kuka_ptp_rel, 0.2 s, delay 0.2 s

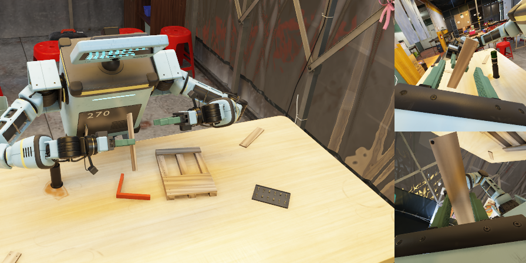R joints 92 48 -59 118 130 -36 93, 449 -24 283, -2 99 -11, -80 -8 -60, 38. L joints 82 57 -42 123 141 -41 96, 432 95 335, 1 -100 0, -87 0 -50, 58. Torso joints 356. Base. Camera 1660 -401 1150, -75 40 -54, 42 90 9

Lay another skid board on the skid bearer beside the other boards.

R: PTP_REL {A1 0.69, A2 0.33, A3 -1.04, A4 0.32, A5 1.49, A6 1.37, A7 -0.32}
R: GRIP(28.1)
L: PTP_REL {A1 0.18, A2 0.00, A3 0.01, A4 0.02, A5 -0.01, A6 0.01, A7 0.15}
SET_torso({t1 -0.8})
